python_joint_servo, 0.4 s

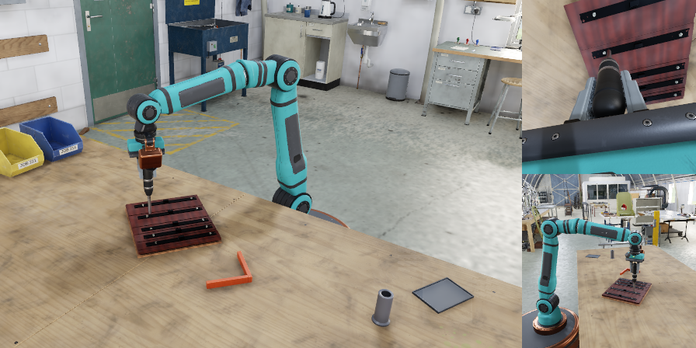R joints 20 6 94 0 78 -74, 686 -231 184, 0 0 -100, -81 59 0, 32. Base. Camera 1671 808 858, -77 -47 -43, -54 84 5
arm.servo_j([0.352, 0.112, 1.641, -0.001, 1.367, -1.296])
arm.gripper.move(0.032)
base.move(0.000, 0.000, 0.000)

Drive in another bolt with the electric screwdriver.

arm.servo_j([0.352, 0.121, 1.630, -0.003, 1.367, -1.295])
arm.gripper.move(0.000)
